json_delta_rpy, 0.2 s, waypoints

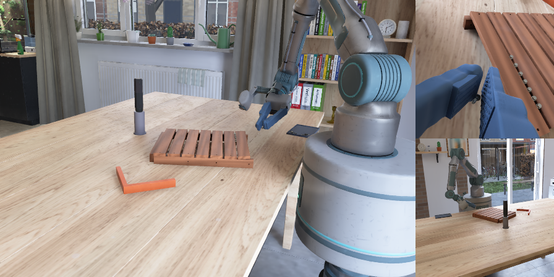R 344 -172 79, 12 84 -53, 99 -14 0, 5. Base. Camera 66 942 405, 37 -87 -32, -92 -40 3

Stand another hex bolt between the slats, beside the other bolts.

{"arm": {"position": {"x": 20.2, "y": 49.4, "z": 1.0}, "rotation": {"roll": 3.3, "pitch": 0.5, "yaw": 16.3}, "grip": 0.08}}
